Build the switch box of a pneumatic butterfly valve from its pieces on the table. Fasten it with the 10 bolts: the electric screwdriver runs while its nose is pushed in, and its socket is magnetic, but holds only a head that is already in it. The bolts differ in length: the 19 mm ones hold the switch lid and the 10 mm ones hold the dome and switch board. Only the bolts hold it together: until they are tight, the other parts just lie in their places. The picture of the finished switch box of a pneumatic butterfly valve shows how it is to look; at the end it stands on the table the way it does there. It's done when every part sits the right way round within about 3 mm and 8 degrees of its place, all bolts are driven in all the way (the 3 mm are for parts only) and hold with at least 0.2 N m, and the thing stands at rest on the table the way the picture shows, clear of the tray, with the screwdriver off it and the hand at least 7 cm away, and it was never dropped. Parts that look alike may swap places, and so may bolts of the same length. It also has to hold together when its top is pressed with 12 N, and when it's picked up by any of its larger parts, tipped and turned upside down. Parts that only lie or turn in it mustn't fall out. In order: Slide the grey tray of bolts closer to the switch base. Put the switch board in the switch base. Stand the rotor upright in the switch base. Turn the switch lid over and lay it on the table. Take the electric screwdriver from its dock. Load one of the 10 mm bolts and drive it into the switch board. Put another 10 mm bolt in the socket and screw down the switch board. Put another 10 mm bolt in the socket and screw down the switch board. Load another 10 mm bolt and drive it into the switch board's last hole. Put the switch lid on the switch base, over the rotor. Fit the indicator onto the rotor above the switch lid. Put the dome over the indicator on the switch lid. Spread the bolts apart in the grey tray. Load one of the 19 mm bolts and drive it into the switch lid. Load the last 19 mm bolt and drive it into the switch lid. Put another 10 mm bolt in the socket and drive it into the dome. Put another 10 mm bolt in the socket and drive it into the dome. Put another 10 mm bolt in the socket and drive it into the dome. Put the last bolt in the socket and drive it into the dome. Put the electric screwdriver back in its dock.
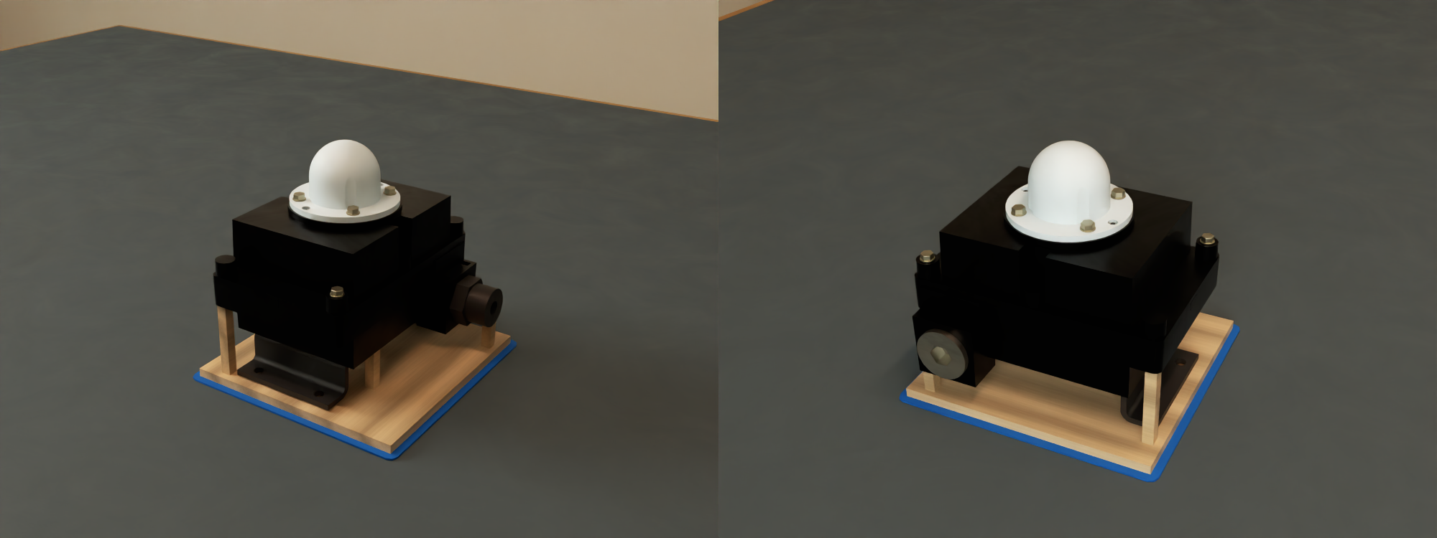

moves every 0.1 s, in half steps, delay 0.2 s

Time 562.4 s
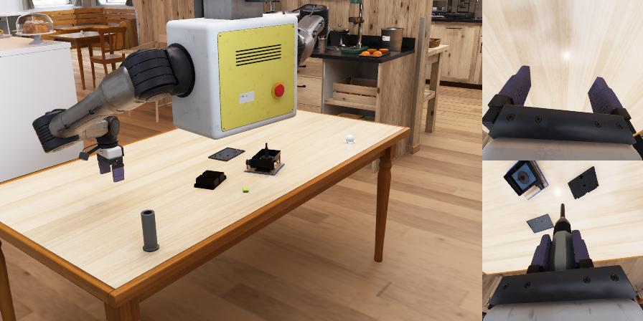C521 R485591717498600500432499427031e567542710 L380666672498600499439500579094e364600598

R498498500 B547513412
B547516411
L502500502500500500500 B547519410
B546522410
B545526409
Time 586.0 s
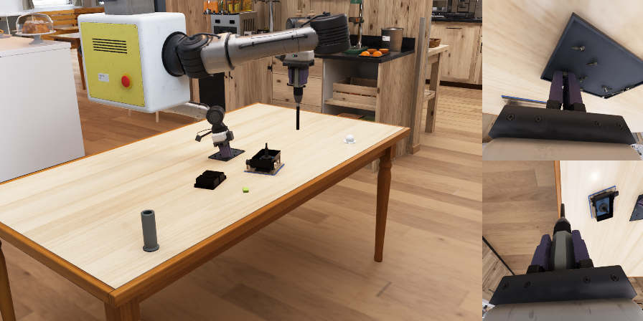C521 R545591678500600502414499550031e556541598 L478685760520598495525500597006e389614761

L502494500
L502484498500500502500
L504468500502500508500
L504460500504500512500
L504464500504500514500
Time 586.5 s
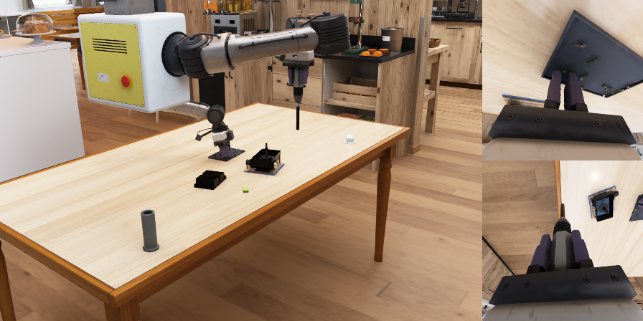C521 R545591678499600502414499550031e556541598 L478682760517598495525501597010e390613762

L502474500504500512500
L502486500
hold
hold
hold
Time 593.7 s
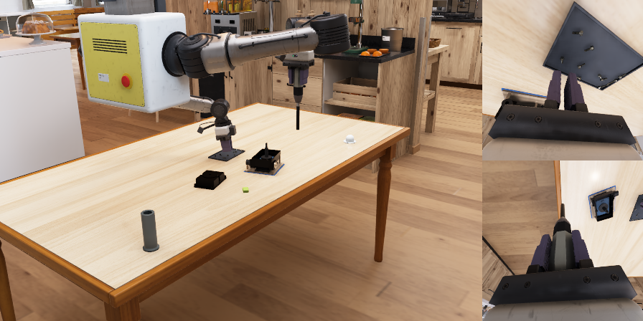C521 R545591678500600502414499550031e556541598 L479678760511599498519500598010e393611762

L502518500500490496500
L500510498500496498500
L500508500
L500506500
L502504500
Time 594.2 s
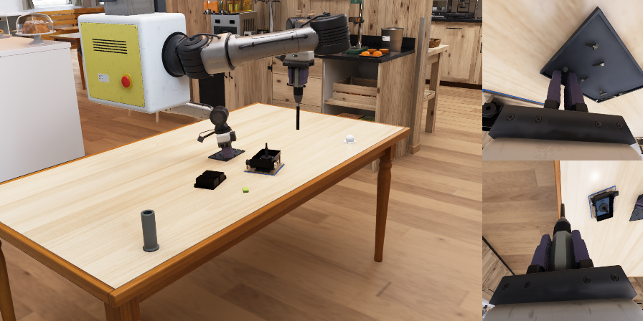C521 R545591678500600502414499550031e556542598 L479685760515599499503500600010e393615759

L500504500500500500490
hold
hold
hold
hold
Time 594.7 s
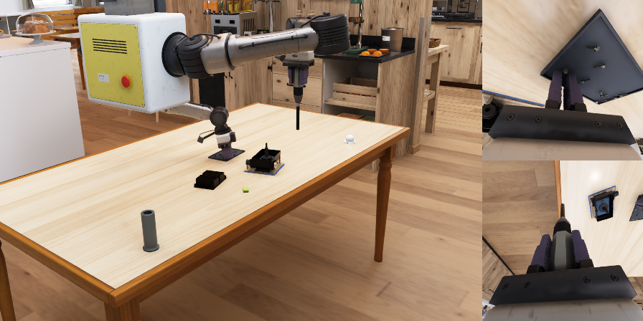C521 R545591678499600502414499550031e556542598 L479685760515599499504501600002e393615759

hold
hold
hold
hold
L500504502
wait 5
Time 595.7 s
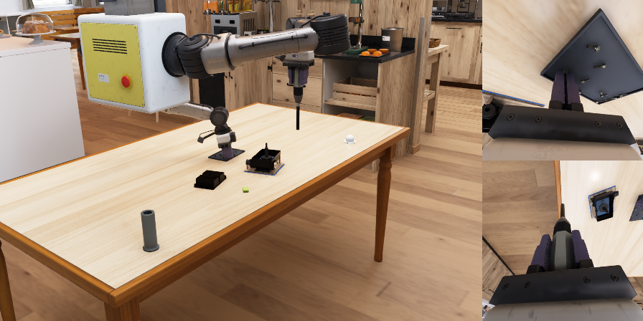C521 R545591678500600502414499550031e556542598 L479685760515599499503501600001e393615759

hold
hold
hold
hold
hold
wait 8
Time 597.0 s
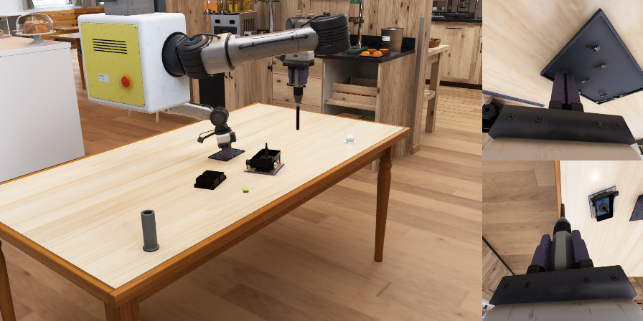C521 R545591678500600502414499550031e556542598 L479685760515599499503500600001e393615759

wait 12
L500502502
R494500508500490500500 L500494502502502498500
R485504518500474500500 L500482502502506498500
R467508539500450500500 L502470502508518494500
R452510557500428500500 L502464502516532489500
R442514568500412500500e505486584 L502470500527548481500
R442516568500406500500 L500478500535560477500
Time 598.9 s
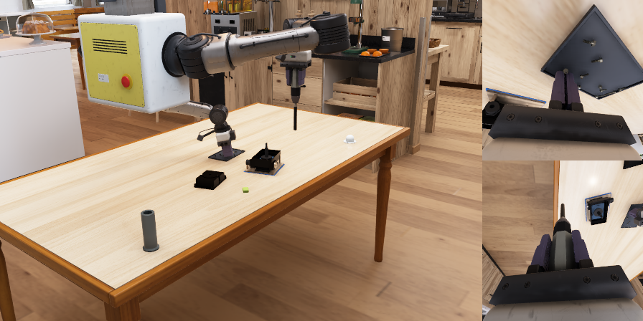C521 R541593684499600502404499528031e557541607 L480681760518598502512496599001e390613762

R442516570500404500500 L502484498541564477500
R444516572502402500500e495498594 L504486498545564479500e474480515
R442516574502402500500 L504486500549564482500
R442516570500404500500 L502484502553562484500
R442518568500404500500e481506589 L502484500556558486500
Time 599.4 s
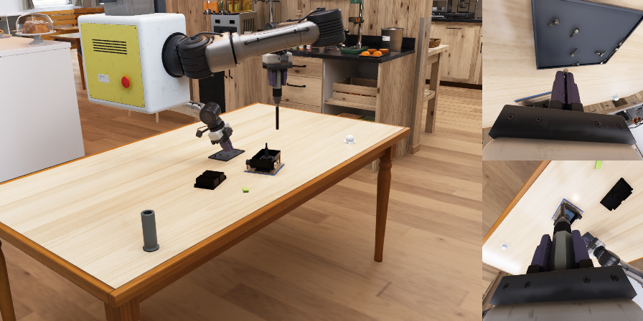C521 R527597701498600500411499454031e557540626 L481676759539591517552464578001e384610765

R444516570500402500500 L502484498558556488500
R446516570502402500500 L504484498560554490500
R444514570500402500500e469512585 L502484500564550492500
R442514570500402500500 L500484500568546494500
R442514570500402500500 L500482498570544494500
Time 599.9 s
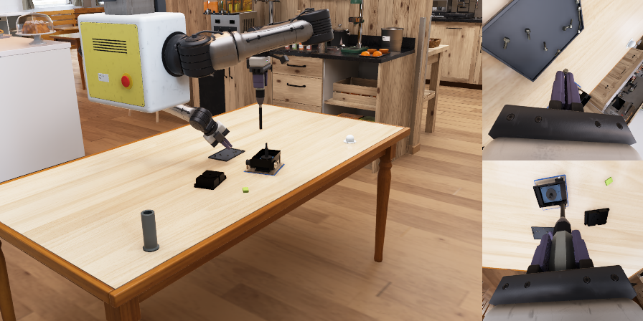C521 R510602722499600499485499401031e550542654 L482670758563570533572431509001e379607767

R444516570502402500500e455516579 L500482498572540496500
R444516572502404500500 L500482498574536498500
R442516574500404500500 L502482498576532500500
R442516574500404500500e442518574 L502480500578526502500e512498500
R444516572500404500500 L500480500576522502500
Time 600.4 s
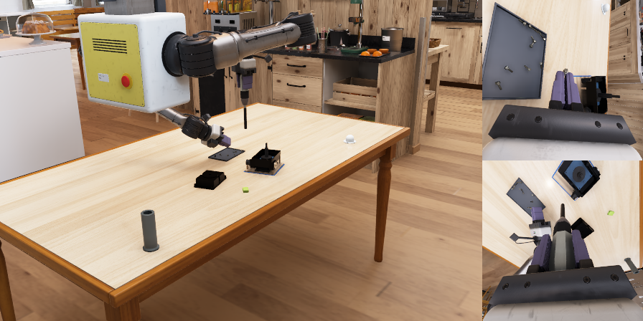C521 R494606740500600498566499425031e539547674 L482666756579543543561446442001e377608767

R446514566502408500500 L500480498574520502500
R456512553502426500500 L500486500558516502500
R469508539502446500500e463508533 L500492500540510501500
R487504522500470500500 L500494500522504501500e508498500
hold
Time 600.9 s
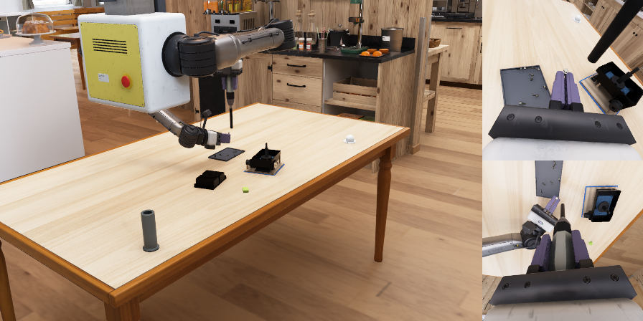C521 R480610756501600499600499491031e526552688 L481663755587517546548492413001e380608767

R502498500
hold
R498502500
hold
R500500500
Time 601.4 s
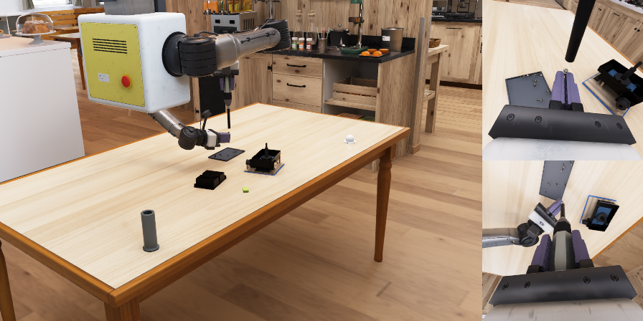C521 R479611757501600499600499500031e524551689 L482663755587514547547498412001e381608767

hold
hold
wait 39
L500494500
L502488498
L502486498
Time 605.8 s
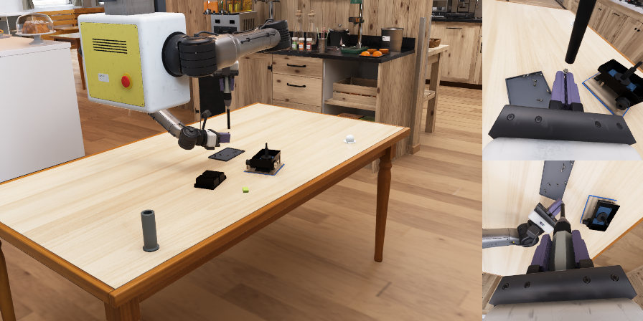C521 R478612757501600499600499499031e524552689 L481663755587514547547498412001e381608767

L502486500
L502488502
L502490502
L504494502
L504496502
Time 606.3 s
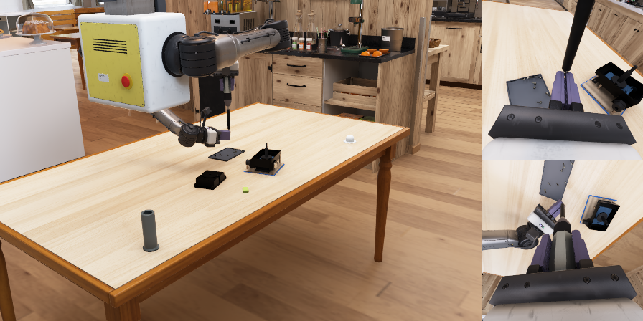C521 R478612757501600499600499499031e524552689 L482659755587514547547498412001e380606768

L504498502
L504498502
L502500502494502510500
L498500498489502520500
L494498498487500524500
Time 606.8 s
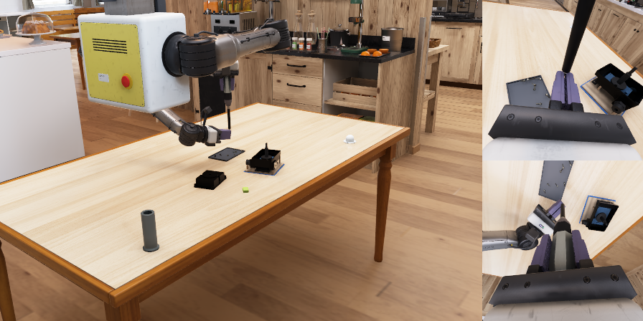C521 R479611757502600499600498499031e524551689 L482659755587515547547498412001e381606768

L492498498489500522500
L494500498494500514500
hold
hold
hold
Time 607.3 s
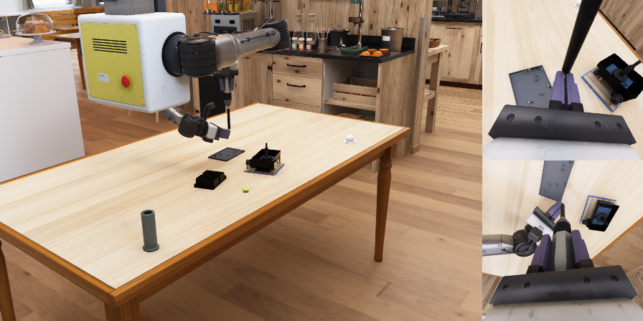C521 R478611757502600499600498499031e524551689 L481659754584533544547498412001e381600771

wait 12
L500498500
R500498500500480500500 L500496500
R500500500500448500500
R500500500500424500500
R500500500500418502500
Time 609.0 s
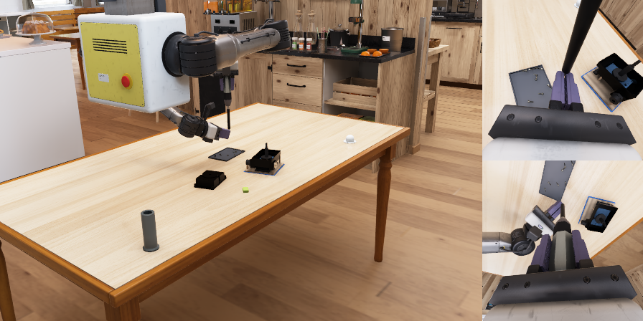C521 R478611757502600499600498509031e524552689 L481659754584533544547498412001e381600771

R500500500500460500500e506542496 L500498500500500498500
R500500500500532500500 Le504498502
R500500500500590502500e502526498
R502496502500610500500
R500500502500614500500
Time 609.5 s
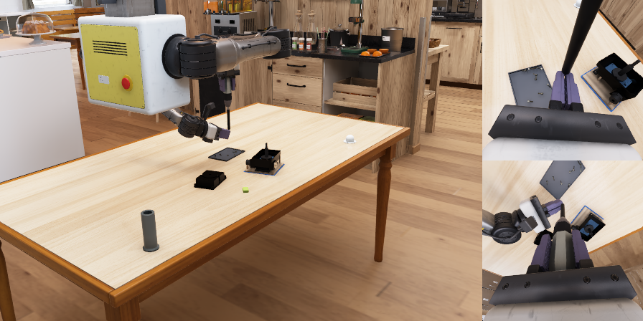C521 R478611756502600499595498530031e525558689 L481658754584532544547497412001e381601772

R498500500500612500500
R498498500500588500500e500496500
R500496500500546500500 L502498502
L504496502
R500498500 L502496500
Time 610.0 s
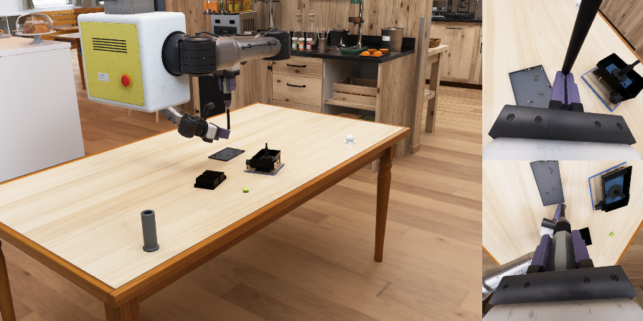C521 R479612758501600498584498445031e525559689 L481659754584532544547498412001e381600771

hold
hold
hold
R500500500500500502500
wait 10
L500500500500500500514
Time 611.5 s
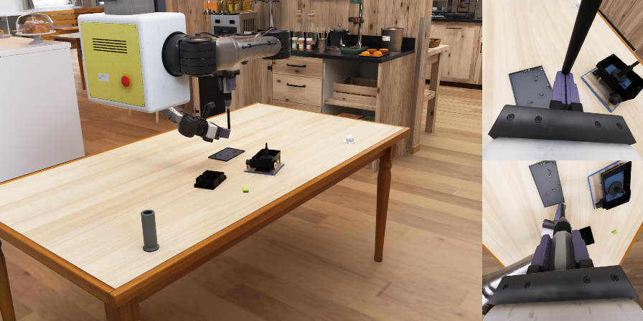C521 R479612758501600498583498444031e525559689 L481658754584532544547497412000e381599772

L500500500500500500509
hold
hold
hold
hold
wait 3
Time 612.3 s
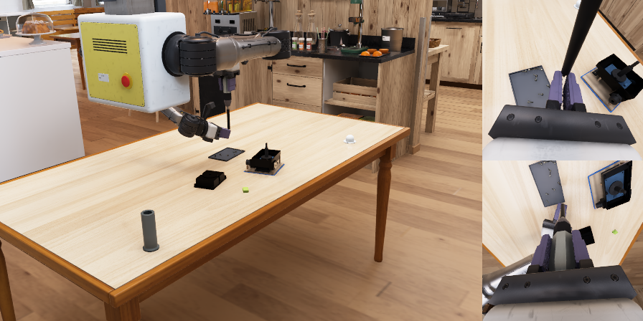C521 R479612758501600498583499444031e525559689 L481658754584532544547497412009e381599772

L496502500
L490504496
L486506494
L486506492
L490504496
hold
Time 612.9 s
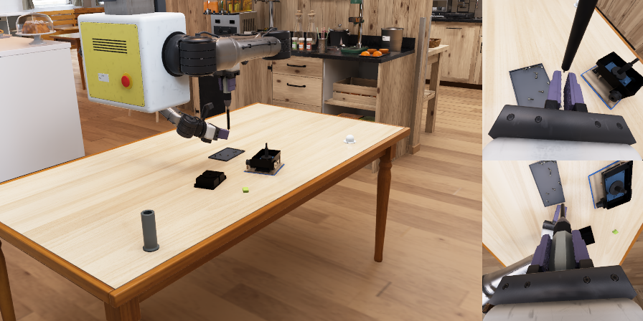C521 R479612758500600498583499444031e525559689 L479659753584532544547497412009e380600771

hold
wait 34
R502498498 L500500500498500500500
R508498490500496500500 L500504502492496502500
R519500479500490500500 L498508506480492503500
R533502457500480500500 L498514510462484509500
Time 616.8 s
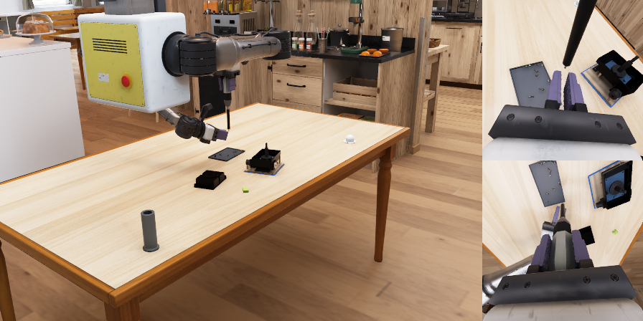C521 R479612758500600498583499444031e525559689 L478659753584533544547497412009e379600771

R546504437500472500500 L498518512446478512500
R556504426500466500500 L498520512438472512500
R562506422500462500500e562496426 L496524512436468514500
R564506422500460500500 L496524514435462518500
R564508424500462500500 L495524516437458520500
